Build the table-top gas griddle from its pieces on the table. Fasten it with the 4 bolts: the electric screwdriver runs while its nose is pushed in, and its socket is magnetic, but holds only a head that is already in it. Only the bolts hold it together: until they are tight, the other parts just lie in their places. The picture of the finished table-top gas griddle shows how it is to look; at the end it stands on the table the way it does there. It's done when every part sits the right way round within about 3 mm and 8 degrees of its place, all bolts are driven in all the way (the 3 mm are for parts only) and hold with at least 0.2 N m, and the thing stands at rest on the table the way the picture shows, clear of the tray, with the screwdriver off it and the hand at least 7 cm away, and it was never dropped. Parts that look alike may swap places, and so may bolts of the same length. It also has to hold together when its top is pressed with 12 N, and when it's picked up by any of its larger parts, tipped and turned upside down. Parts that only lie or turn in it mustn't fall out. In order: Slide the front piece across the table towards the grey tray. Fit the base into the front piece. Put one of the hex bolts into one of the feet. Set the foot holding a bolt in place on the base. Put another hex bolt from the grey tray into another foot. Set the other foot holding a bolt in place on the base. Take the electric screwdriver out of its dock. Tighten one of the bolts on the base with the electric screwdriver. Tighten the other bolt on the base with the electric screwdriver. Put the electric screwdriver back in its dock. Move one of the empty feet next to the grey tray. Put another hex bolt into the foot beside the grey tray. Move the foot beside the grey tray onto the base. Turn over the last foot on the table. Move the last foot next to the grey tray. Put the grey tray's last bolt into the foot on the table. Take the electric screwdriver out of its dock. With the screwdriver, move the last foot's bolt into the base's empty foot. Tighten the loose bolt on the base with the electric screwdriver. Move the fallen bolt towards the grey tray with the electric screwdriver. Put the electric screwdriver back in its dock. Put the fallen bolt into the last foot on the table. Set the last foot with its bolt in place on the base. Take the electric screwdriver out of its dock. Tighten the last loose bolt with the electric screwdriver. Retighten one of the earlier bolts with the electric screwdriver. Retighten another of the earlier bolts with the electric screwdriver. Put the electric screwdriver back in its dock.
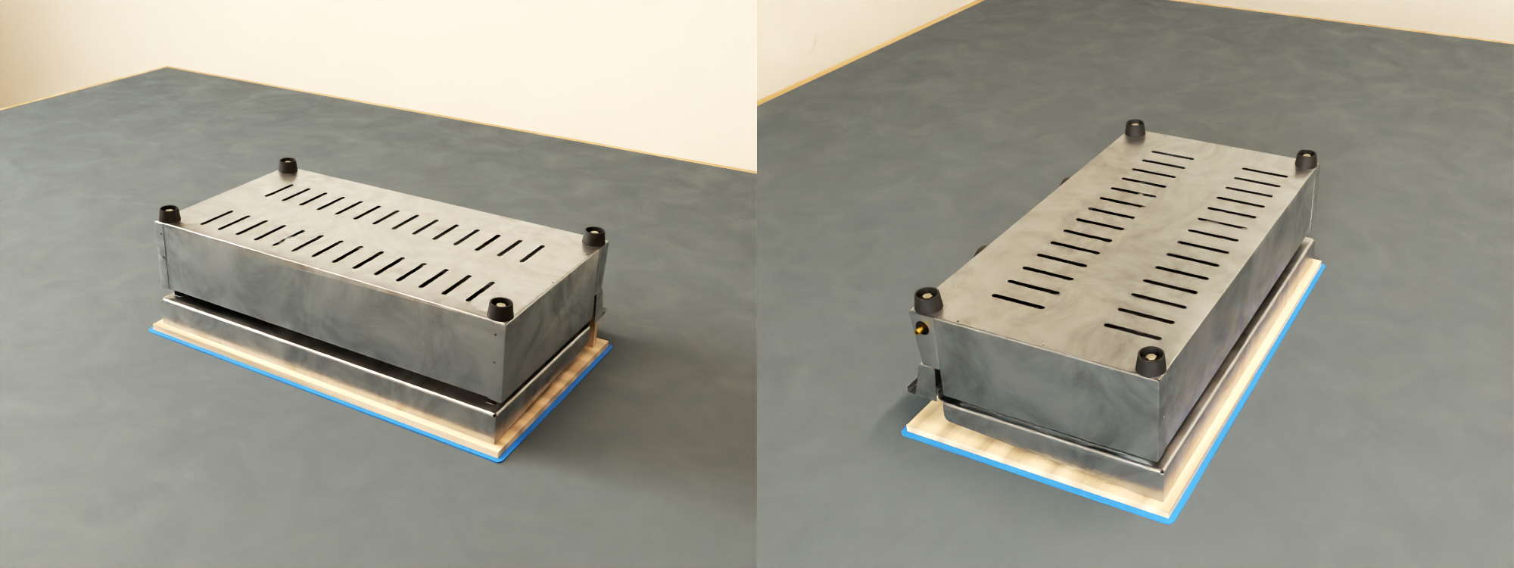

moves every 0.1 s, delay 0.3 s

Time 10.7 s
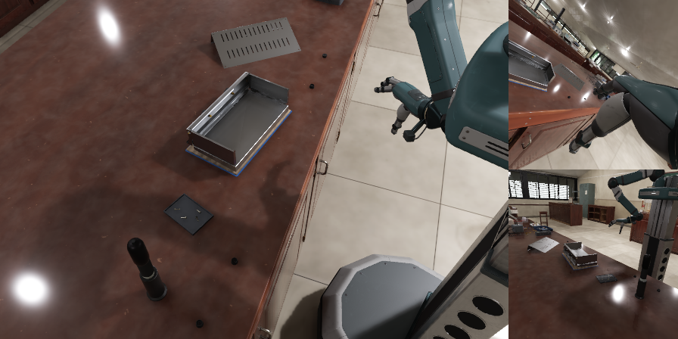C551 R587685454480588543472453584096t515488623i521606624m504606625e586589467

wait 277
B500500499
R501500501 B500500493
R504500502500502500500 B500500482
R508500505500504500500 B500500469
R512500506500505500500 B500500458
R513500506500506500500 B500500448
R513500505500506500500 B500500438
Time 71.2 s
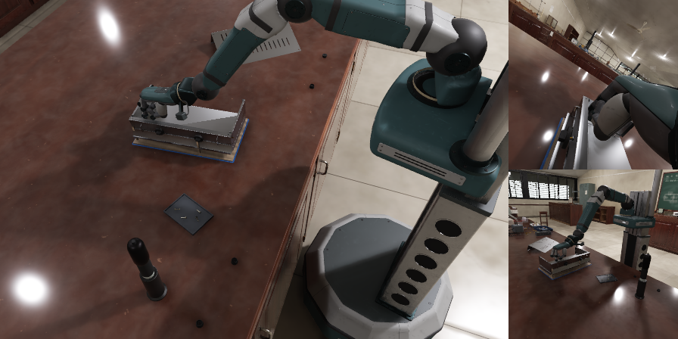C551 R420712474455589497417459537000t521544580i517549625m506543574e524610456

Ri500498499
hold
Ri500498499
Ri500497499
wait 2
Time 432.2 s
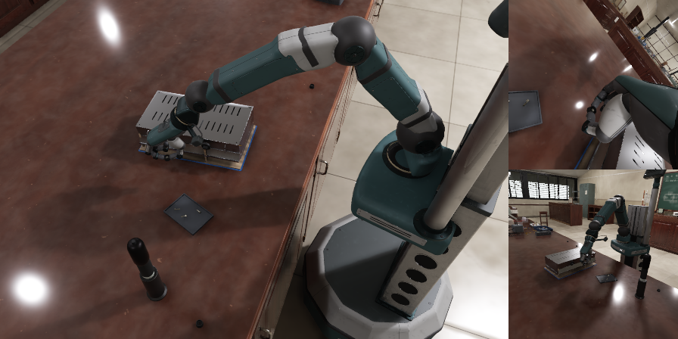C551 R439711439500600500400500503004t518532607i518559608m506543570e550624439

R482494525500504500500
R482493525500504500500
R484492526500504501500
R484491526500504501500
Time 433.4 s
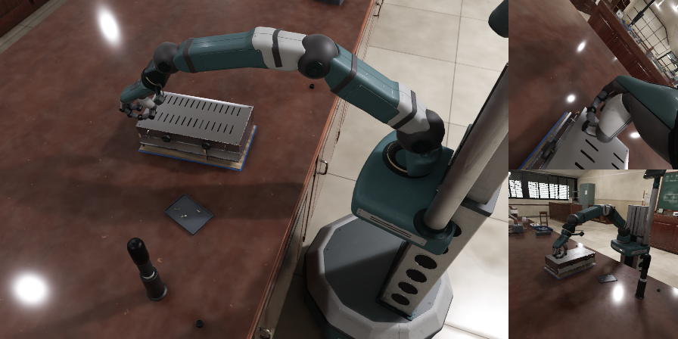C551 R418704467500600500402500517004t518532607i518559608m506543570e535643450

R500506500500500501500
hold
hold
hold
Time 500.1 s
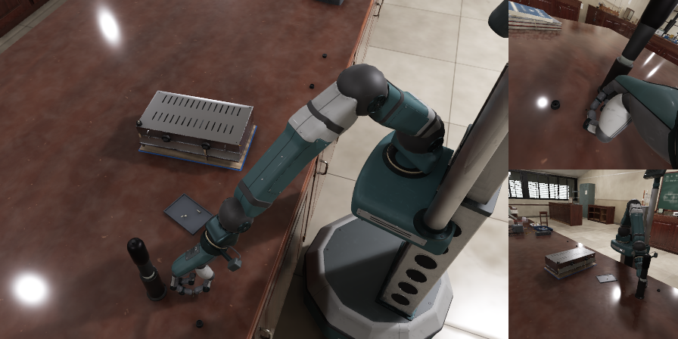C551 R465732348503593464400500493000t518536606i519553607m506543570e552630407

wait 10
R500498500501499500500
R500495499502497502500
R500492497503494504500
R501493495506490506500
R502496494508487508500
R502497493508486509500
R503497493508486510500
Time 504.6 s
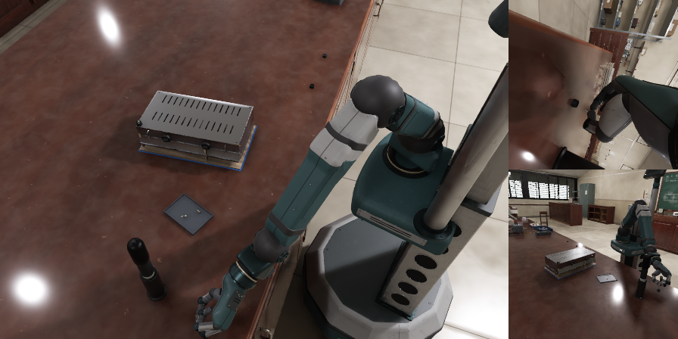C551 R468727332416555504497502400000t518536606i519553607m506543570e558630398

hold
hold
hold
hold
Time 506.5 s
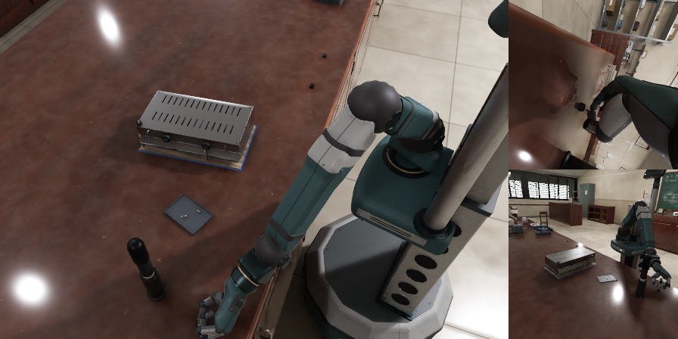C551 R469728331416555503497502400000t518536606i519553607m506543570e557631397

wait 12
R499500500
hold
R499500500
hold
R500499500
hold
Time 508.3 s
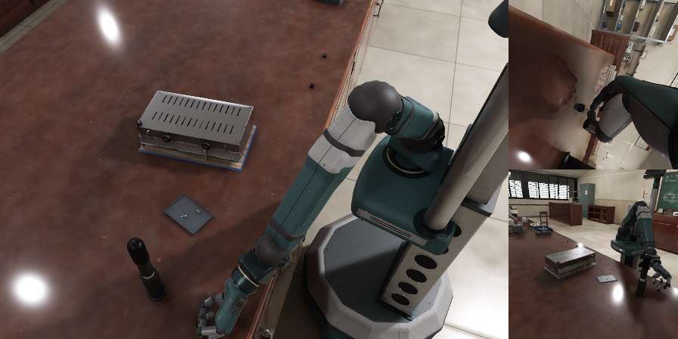C551 R468728331416555503497502400000t518536606i519553607m506543570e557631397

hold
R500500500
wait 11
R501500501
hold
hold
hold
hold
hold
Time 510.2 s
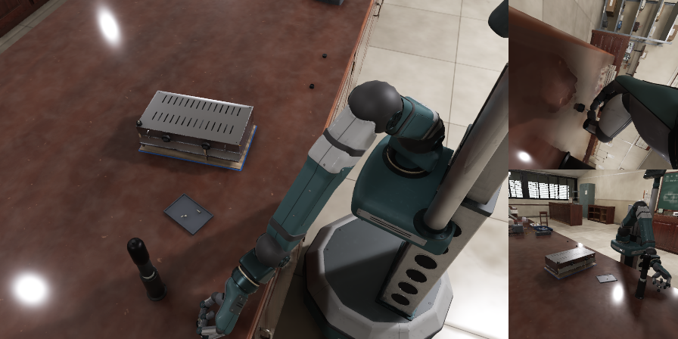C551 R469728331416555503497502400000t518536606i519553607m506543570e557631397

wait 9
R500501500
R500504500e501506501
R500507500
R500507500e501509501
hold
hold
hold
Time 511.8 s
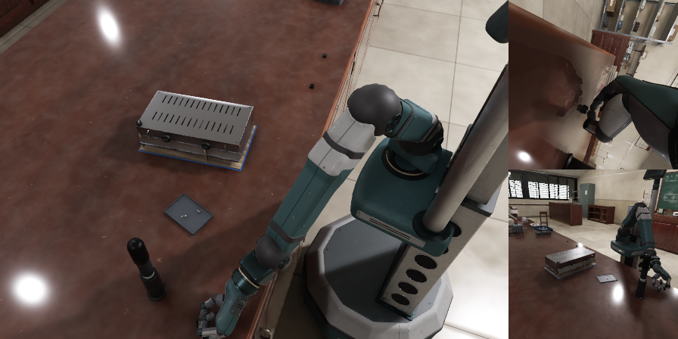C551 R469731331416555503497502400000t518536606i519553607m506543570e557634397

hold
hold
hold
hold
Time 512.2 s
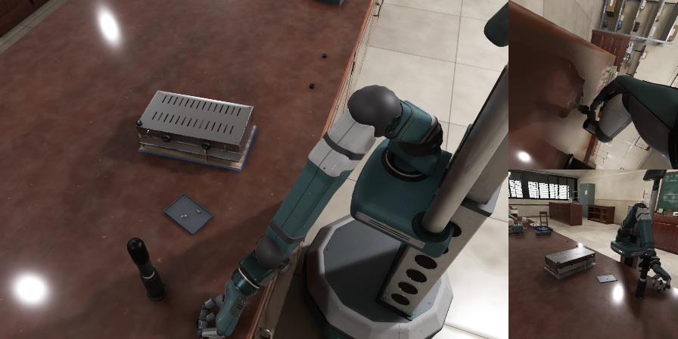C551 R469731331416555503497502400000t518536606i519553607m506543570e558634397

Rt500499500i500501500
Rt500498500i500502500
Rt500499500i500501500
R500499501t500496500i499508500m500500502
R500498501t500497500
R500498500m500500502
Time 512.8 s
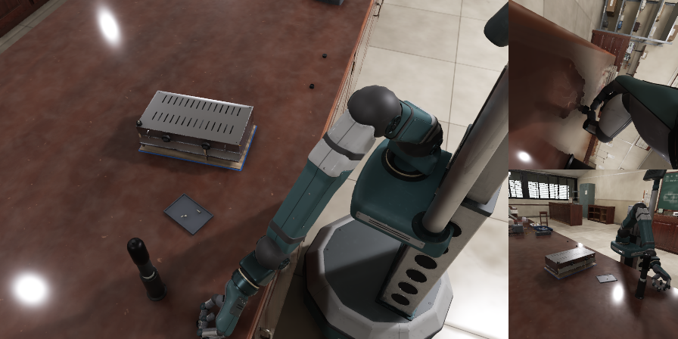C551 R469731331416555503497502400000t518535606i519554607m506543570e558634397

Rt500500501m500500502
R500499500t500500501m500500502
Rm500500502
hold
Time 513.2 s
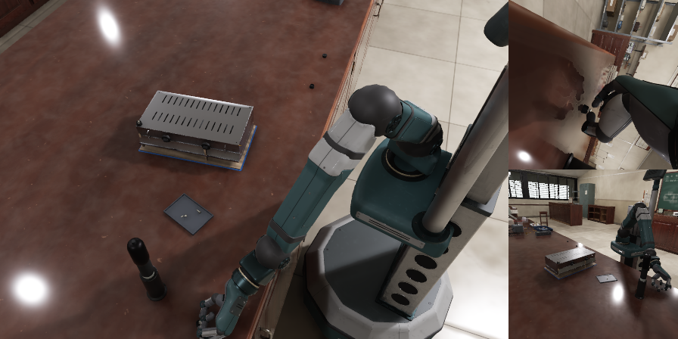C551 R469730331416555503497502400006t518532606i518562607m506543572e558634397

hold
R501497500499501499500
R503492500498501497500
R505488500497503493500
R505486499496505489500
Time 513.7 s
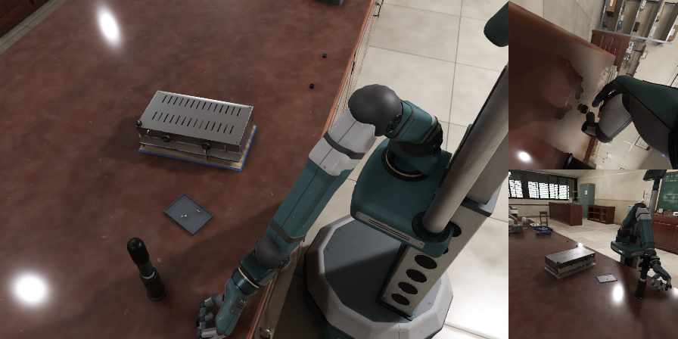C551 R469730331417555503497501400006t518532607i518562607m507543574e558634398

R505486499495507486500
R506486499494508485500
R506486500495509485500
R505485499495509486500
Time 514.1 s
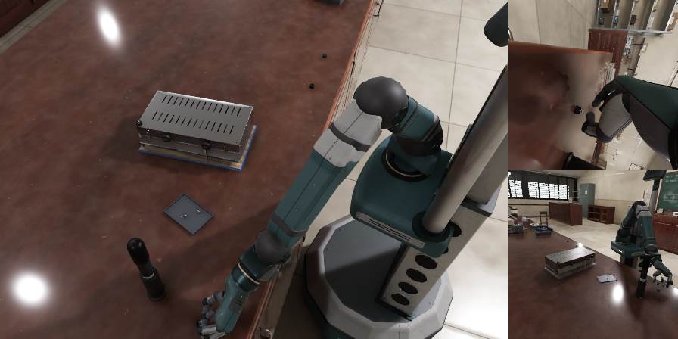C551 R471725331425566505490497401006t518532607i518562607m507543574e561630400

R505488499496508488500
R504490499497506490500
R502494500498504494500
hold
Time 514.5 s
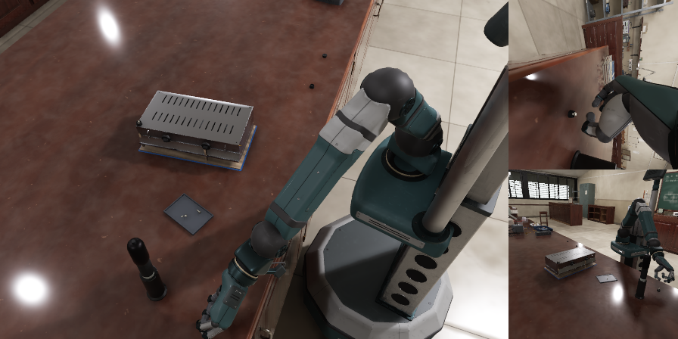C551 R474720331441580508477493403006t518532607i518562607m507543574e564627402

hold
hold
hold
hold
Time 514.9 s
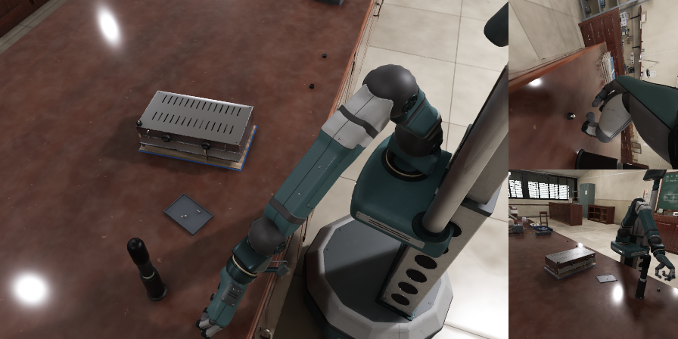C551 R475719331445583509473493404006t518532607i518562607m506543574e564626402

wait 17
R499500500499502498500t500497500i500503501
R497502499497505495500
R494503497494509492500t500492501i499507500
R492504497492511490500
R491503496491513489500t499492501i499509500
R491504497491513488500t499494500i499506500
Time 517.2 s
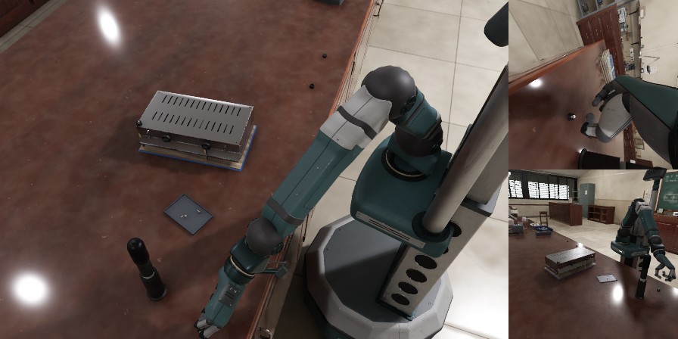C551 R474720330452587509466491406012t518528607i518566608m506543574e563628402

R490504497492514488500t498493500i498508501
R490504497492514489500t499494501i499506501
R491504497492514489500t499494504i499508506
R492504497492514489500t499494506i499506507
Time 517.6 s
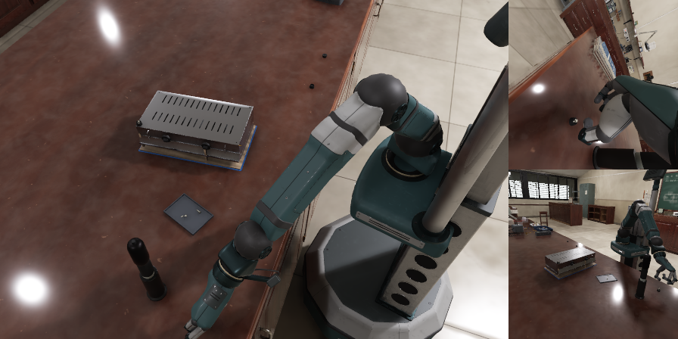C551 R470722329468595505447487416026t516519608i516575608m506543574e559631400

R491504497492514490500t499495507i499506509
R492505498492514491500t500493510i500506509
R493507499493512492500t500494509i501502507
R496511499496507495500t500495506i501502504
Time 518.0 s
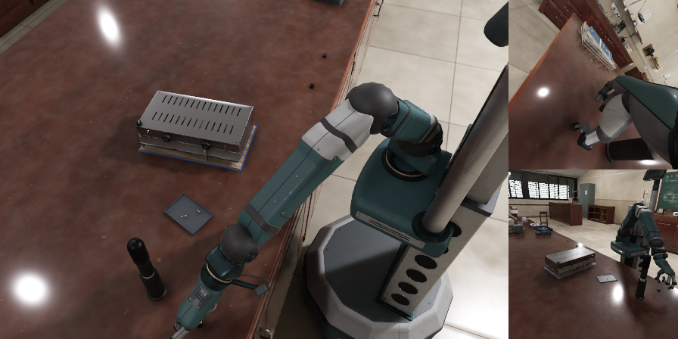C551 R467724327484599499429488430038t515511614i515585617m506543574e555635399

R498511500
R500507500
R500502501500500500500
R499500500
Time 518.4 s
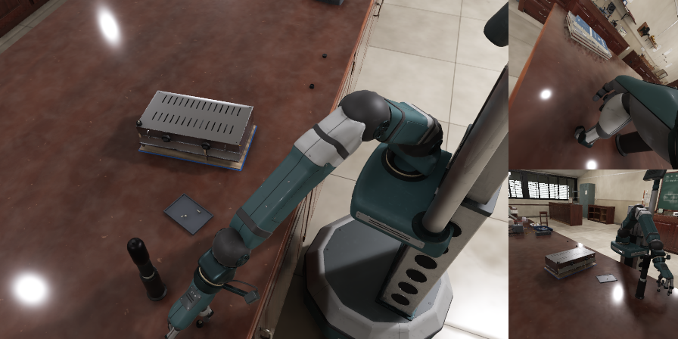C551 R466728326492599494421490439047t515504623i515589624m506543574e553638398

R497499500
R496500500
R497500500
R497499500499501500500
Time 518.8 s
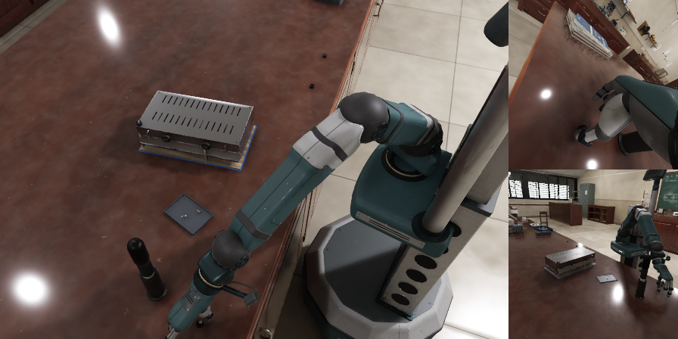C551 R465728326492599494421490440047t515504623i515589624m506543574e553639397

R499497500
R501493500500500500500
R502488500
R501483500
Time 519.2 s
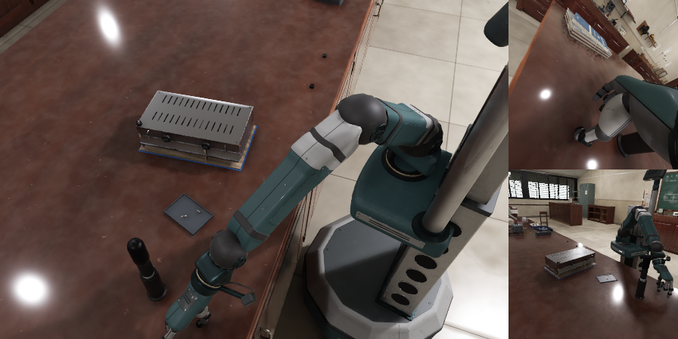C551 R464728326492599493420489440048t515504623i515589624m506543574e552639397

R500483500
R500485500
R500489500
R500494500
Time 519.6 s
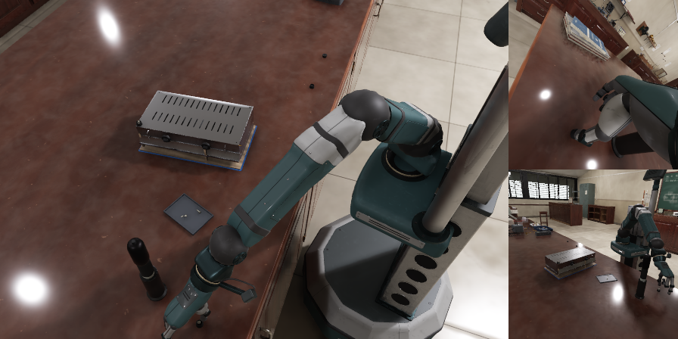C551 R464722326492599494421490440048t515504623i515589624m506543574e554637398

hold
hold
hold
hold
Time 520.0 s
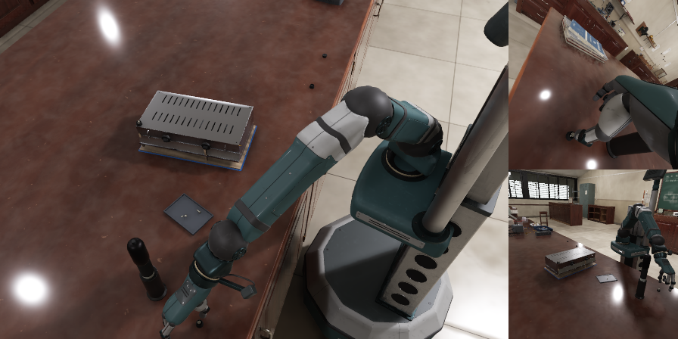C551 R464719326492599494421490440048t515504623i515589624m506543574e554636399

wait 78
R501502503t501504496i500492490
R502508508501501498500t501511488i501488484
R503514513503501496500t501511485i501490486
R504518517504502495500t500510488i501491493
R505517517503502496500t501509494i501491498
R505513514503501496500t500508498i500495500
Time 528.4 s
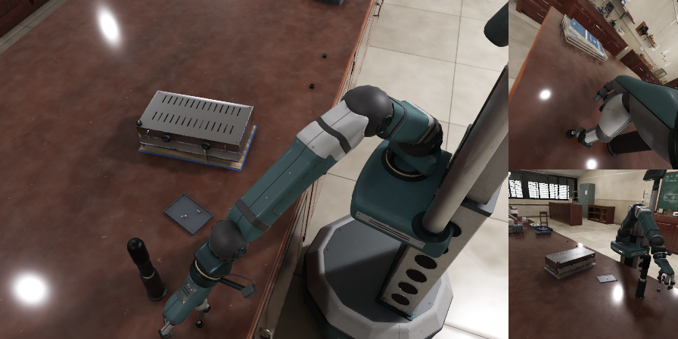C551 R465721328493600495420492441033t516513616i516578611m506543574e554636399

R504509510502501497500t500503499i500496500
hold
R500501502t500500499
R500500501t500503500
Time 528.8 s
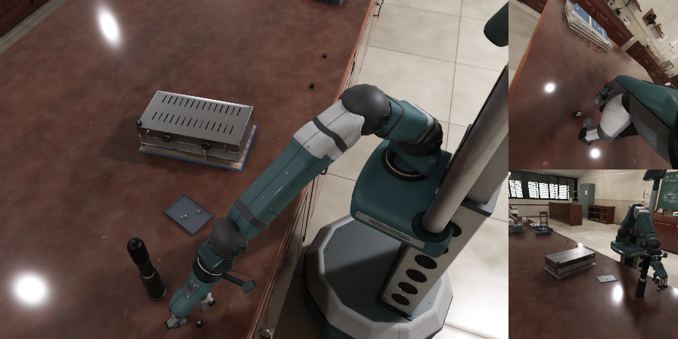C551 R467728335500600500418500442018t517524607i517569608m506543574e553636400

Rt500499500i500498500
Rt501504499i501494498m500500498
Rt501508497i502491496m500500497
Rt501501500i500502500m500500501
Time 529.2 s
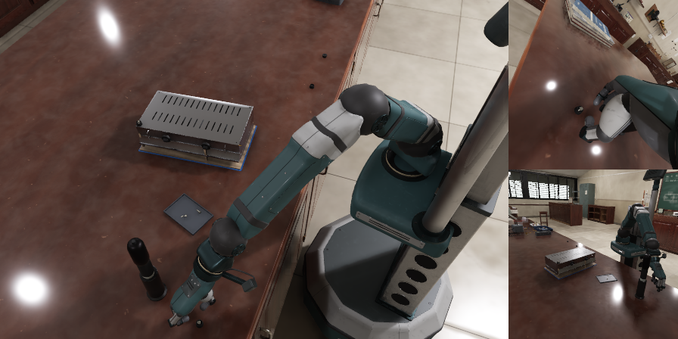C551 R467729335500600500418500442016t517525606i517567608m506543574e553636401

Rt500498501
Rt500497502
hold
hold
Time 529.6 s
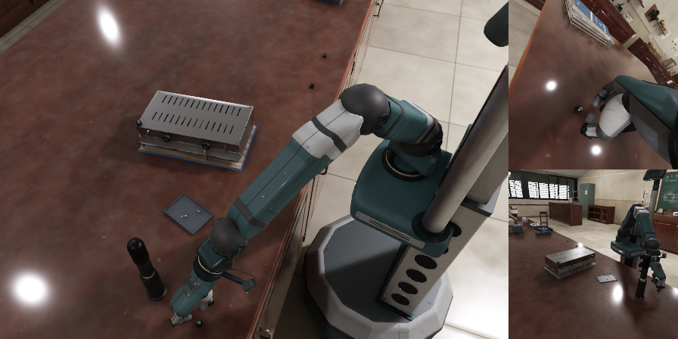C551 R467729335500600500418500442013t517527606i518566607m507543574e553636401

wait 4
R502503498500499500500
R504508493500498500500
R505512491
R504512494500499500500
R503511497
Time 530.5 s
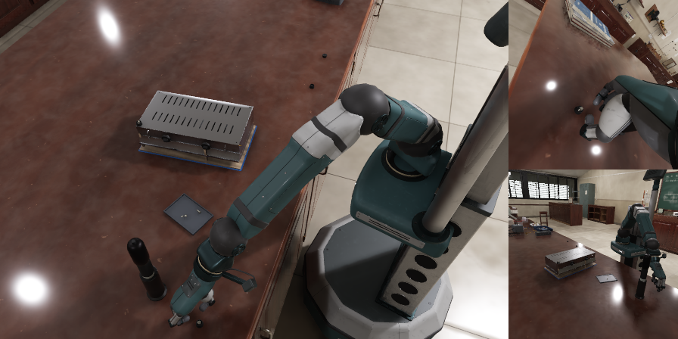C551 R468729335500600500419500442014t518526607i518567607m506543575e553637400

R502511499
R501508499
hold
R500501500
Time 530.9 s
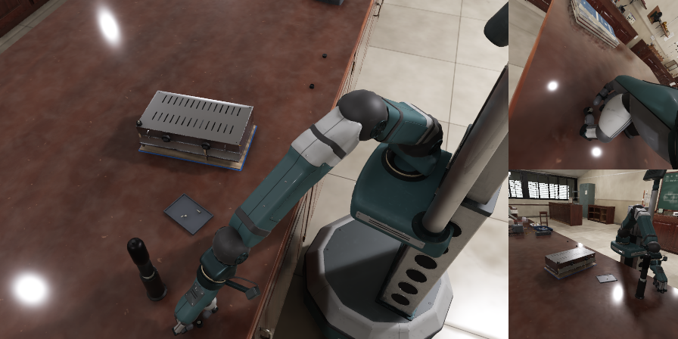C551 R469734332500600500420500441014t518526607i518567607m506543575e552639398

hold
hold
Ri499501501
hold
hold
R500500500
hold
Ri499501501
hold
R500501500
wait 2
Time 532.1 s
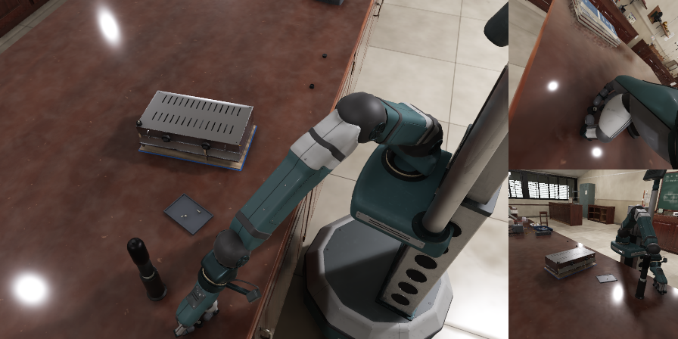C551 R469736332500600500420500441014t517526606i517567608m507543575e552639398

hold
hold
Ri499502501
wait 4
Rt500505500i500496501
hold
Ri500495500
R500501501t500502500i501494500
Ri501495500
Rt500499500i501495500
Rt500498500i500499500
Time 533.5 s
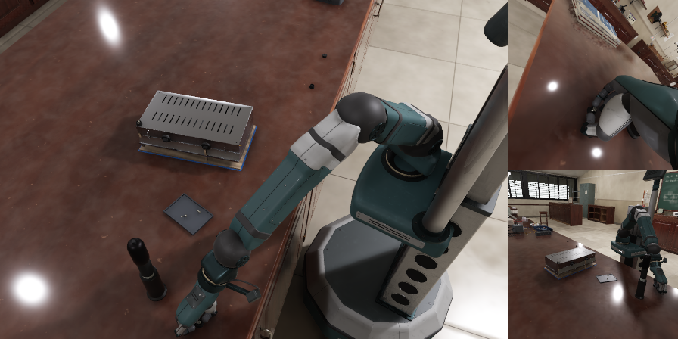C551 R469736332500600500420500441007t517531607i518563608m507543575e552639398

Rt500501499i500499499m500500498
Rm500500497
Rt500502499i500498499m500500497
Rm500500497
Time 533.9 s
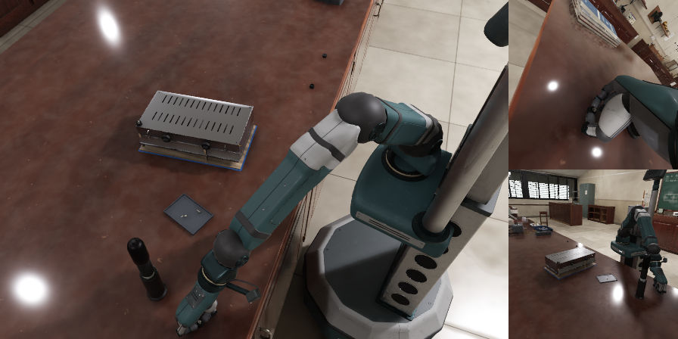C551 R469736332500600500420500441006t517530607i519559608m507543575e552639398

Rm500500497
hold
Rm500501498
hold
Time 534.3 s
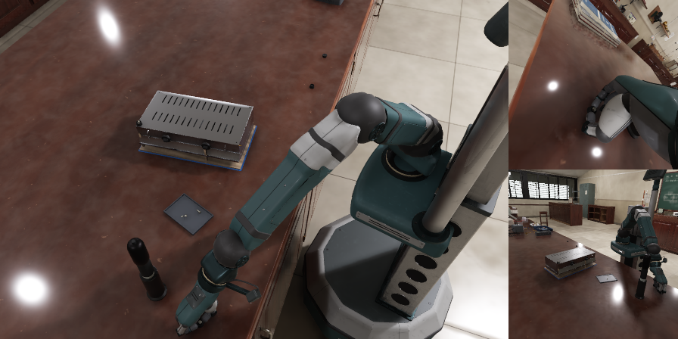C551 R469736332500600500420500441005t517532606i518559607m507543570e552639398

Rm500500499
hold
hold
R500498500
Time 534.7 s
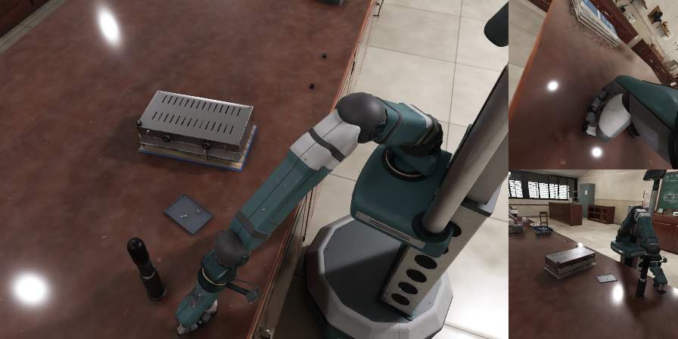C551 R469736332500600500420500441005t517532606i518559607m507544568e552639398

R500496500i500498500
R500494500m500500501
R500494500
R500492500
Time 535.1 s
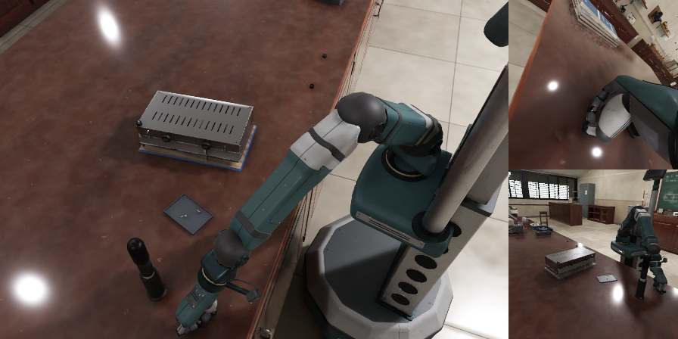C551 R469735332500600500420500441005t517532606i518559608m507544568e552639398

R500489501
R501486504m500500501
R502485509500501500500
R503487517500502500500
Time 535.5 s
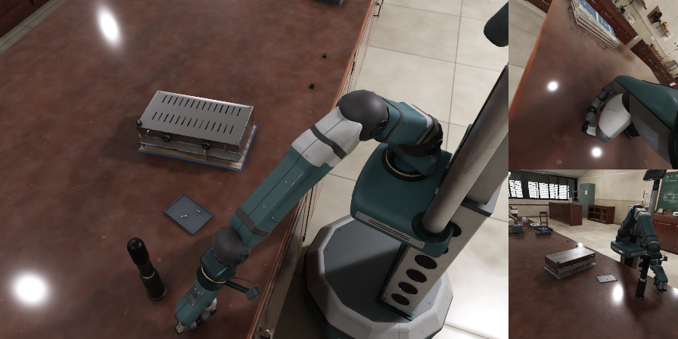C551 R469732332500600500420500441005t517532606i518559608m507544569e553637399

R504491524500503500500
R504493529500504500500
R504494531500504500500
R504494532501504500500
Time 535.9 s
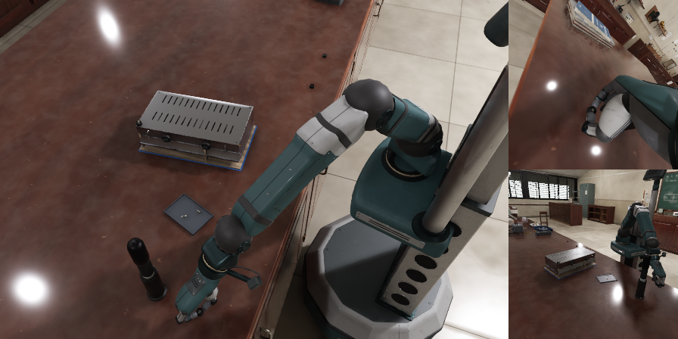C551 R470726340500600500418499443005t517532606i518559608m507544569e556632403

R503493532501504500500
R504493532501504499500
R505494532500505499500
R505493531500505500500
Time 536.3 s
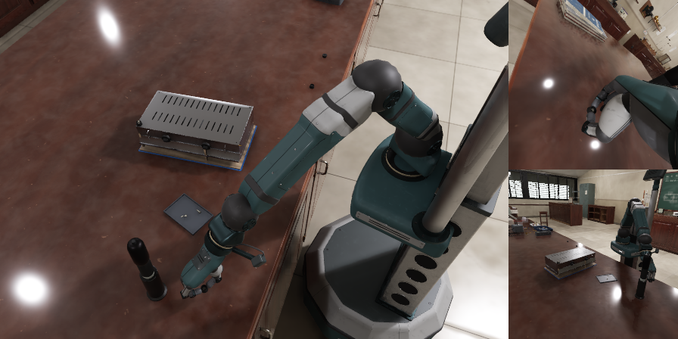C551 R472724351499600500415499447005t517532606i518559608m507544569e559626409

R505493531500505500500
R505493531501504500500
R504493532501505499500
R504493531500505499500
